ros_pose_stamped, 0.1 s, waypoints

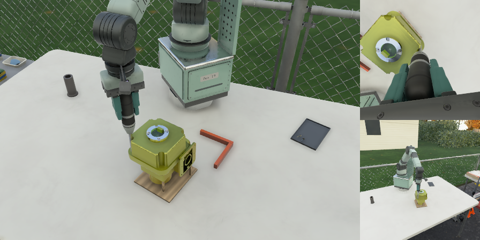R 370 347 294, 0 0 -100, 100 0 0, 35. Camera 514 995 810, -32 -69 -65, -91 42 0
pose: {position: {x: 0.3703, y: 0.3466, z: 0.2938}, orientation: {x: 0.707, y: 0.707, z: 0.000, w: 0.000}}
gripper: {position: 0.0354}

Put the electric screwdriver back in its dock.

pose: {position: {x: 0.3703, y: 0.3466, z: 0.3138}, orientation: {x: 0.705, y: 0.709, z: -0.001, w: 0.001}}
gripper: {position: 0.0001}
